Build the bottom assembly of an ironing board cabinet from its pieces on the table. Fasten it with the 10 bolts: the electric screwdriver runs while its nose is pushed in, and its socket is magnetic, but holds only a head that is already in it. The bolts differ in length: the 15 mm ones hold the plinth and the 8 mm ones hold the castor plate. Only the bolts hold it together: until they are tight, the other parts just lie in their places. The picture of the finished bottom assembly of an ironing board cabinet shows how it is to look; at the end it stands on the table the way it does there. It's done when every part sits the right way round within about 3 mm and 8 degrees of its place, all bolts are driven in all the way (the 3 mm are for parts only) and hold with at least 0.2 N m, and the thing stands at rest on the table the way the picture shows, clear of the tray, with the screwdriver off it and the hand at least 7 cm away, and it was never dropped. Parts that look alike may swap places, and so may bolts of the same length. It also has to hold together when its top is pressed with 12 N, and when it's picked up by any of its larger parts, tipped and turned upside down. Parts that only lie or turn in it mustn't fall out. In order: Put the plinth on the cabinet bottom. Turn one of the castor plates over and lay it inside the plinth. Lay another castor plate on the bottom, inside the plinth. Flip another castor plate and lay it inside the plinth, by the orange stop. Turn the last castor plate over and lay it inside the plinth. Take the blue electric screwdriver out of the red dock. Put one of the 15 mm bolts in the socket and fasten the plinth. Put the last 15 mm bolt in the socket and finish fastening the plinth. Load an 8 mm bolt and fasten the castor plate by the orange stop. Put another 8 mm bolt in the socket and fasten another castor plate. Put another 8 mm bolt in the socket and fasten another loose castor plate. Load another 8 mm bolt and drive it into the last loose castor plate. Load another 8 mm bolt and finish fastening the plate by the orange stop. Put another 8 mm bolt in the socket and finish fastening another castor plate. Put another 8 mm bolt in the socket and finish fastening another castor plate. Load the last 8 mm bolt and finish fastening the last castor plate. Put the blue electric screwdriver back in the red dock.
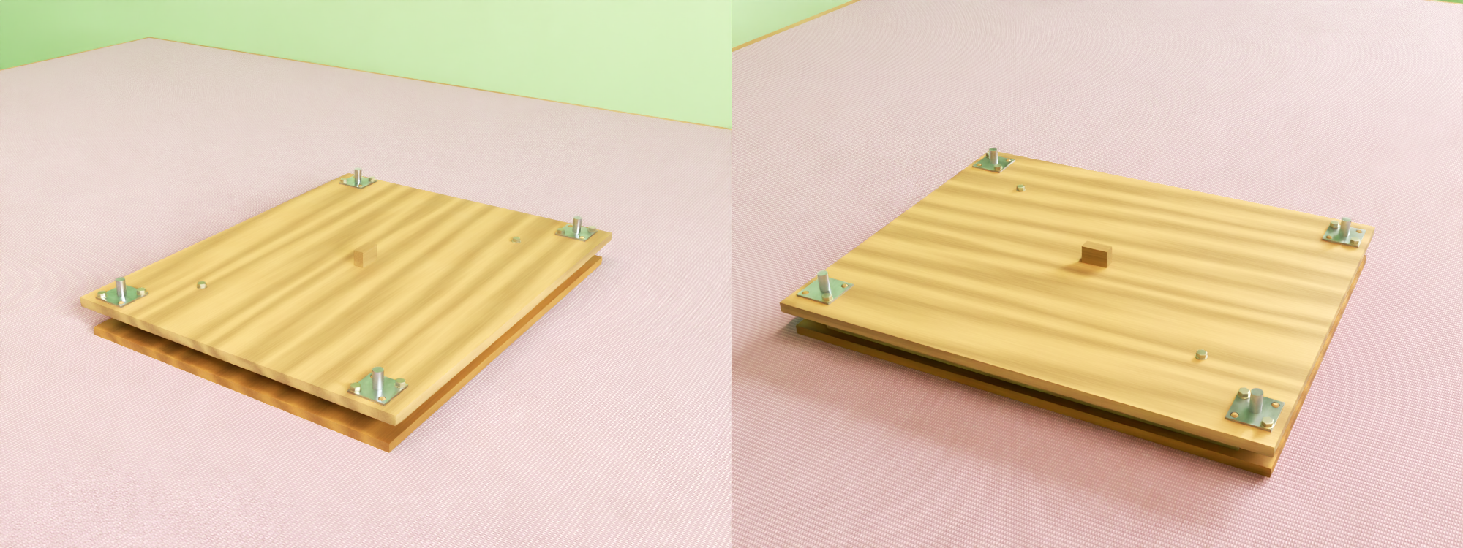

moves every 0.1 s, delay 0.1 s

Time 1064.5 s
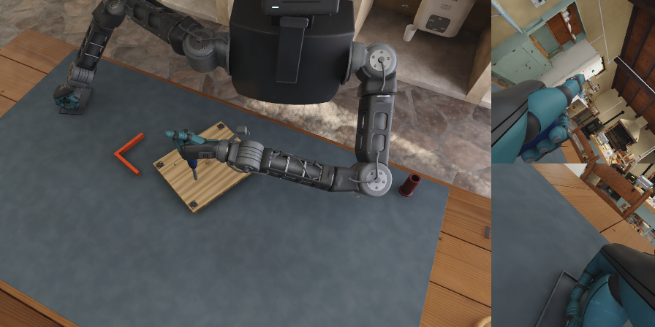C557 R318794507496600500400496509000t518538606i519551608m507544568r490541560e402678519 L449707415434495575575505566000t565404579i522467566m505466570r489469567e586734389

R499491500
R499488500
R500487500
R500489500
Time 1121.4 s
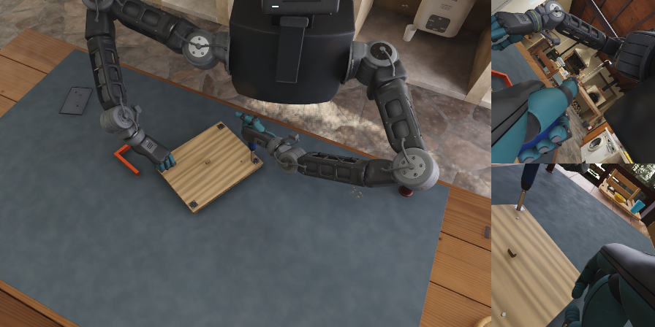C557 R429762418501600501589500455003t518534607i519560608m506543574r490540566e393667500 L501737455486496599599505515000t555400578i522467566m505467569r489470566e605704377

hold
hold
hold
hold
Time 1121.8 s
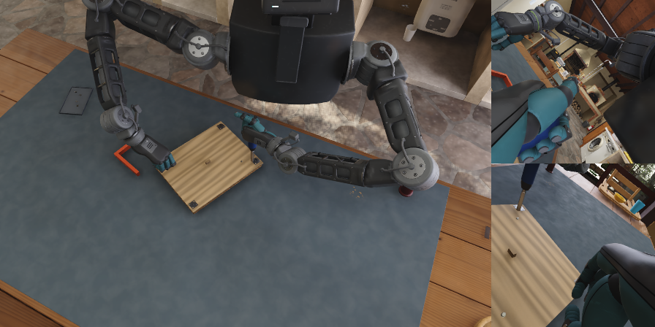C557 R429762418501600501589500455003t518534607i519560608m506543574r490540566e393667500 L501737455486496599599505514000t555400578i522467566m505467569r489470566e605704377

hold
hold
hold
hold
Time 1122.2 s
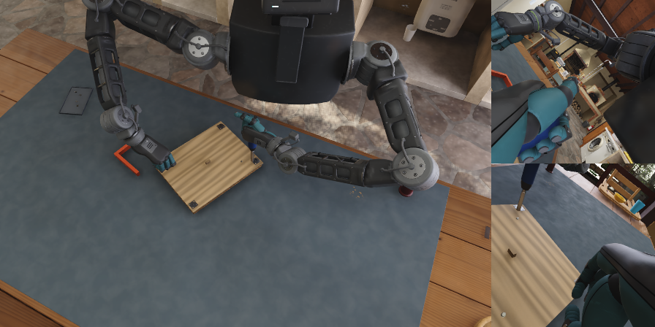C557 R429762418501600501589500455003t518534607i519560608m506543574r490540566e393667500 L501737455486496599599505514000t555400578i522467566m505467569r489470566e605704377

hold
hold
hold
hold
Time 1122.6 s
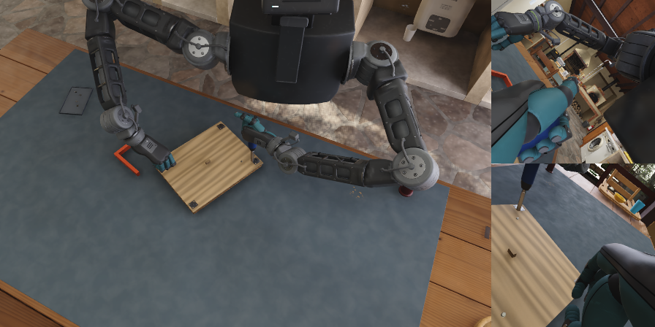C557 R429762418501600501589500455003t518534607i519560608m506543574r490540566e393667500 L501737455486496599599505514000t555400578i522467566m505467569r489470566e605704377

hold
hold
hold
hold
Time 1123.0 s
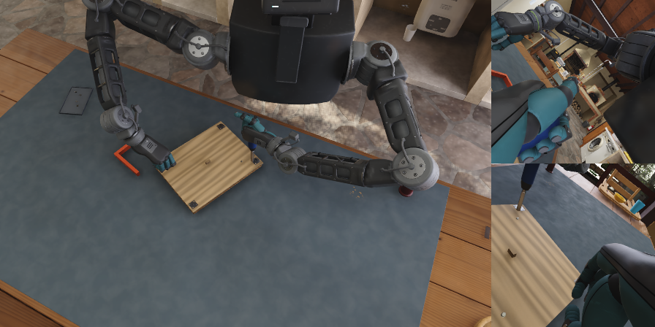C557 R429762418501600501589500455003t518534607i519560608m506543574r490540566e393667500 L501737455486496599599505514000t555400578i522467565m505467569r489470566e605704377

hold
hold
hold
hold
